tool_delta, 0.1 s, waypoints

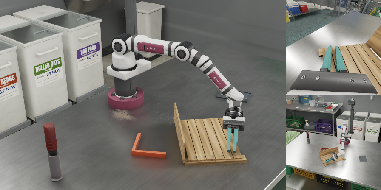R 305 911 1325, -20 41 -89, -97 1 22, 10. Camera 952, -1 45 89, 100 3 0

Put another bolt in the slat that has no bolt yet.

R496497466499495520500
